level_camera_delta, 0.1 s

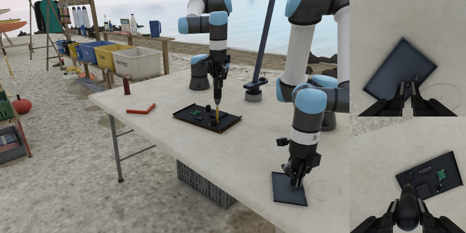R 177 354 1136, 0 100 0, -39 0 92, 36. L 363 551 670, 0 100 0, 92 0 39, 11. Camera 590, -2 41 91, 100 6 0

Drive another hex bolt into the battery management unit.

R500501500500500500485 L500506500500499500500
